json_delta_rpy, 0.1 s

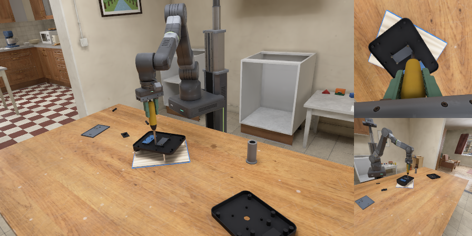R 520 376 224, -1 -3 -100, 100 7 -1, 34. Base. Camera 930 1305 630, -46 -79 -40, -85 53 -8

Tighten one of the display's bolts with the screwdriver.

{"arm": {"grip": 0.00}}
